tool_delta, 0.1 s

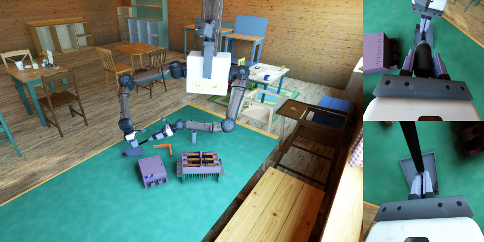R -324 954 1218, 30 95 -11, 9 -15 -99, 4. L -159 885 1241, -89 43 -13, -8 14 99, 37. Base. Camera 1024, 0 53 85, 100 0 0

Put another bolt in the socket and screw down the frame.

R506501499500501500499 L501500501500500500464 B500500500
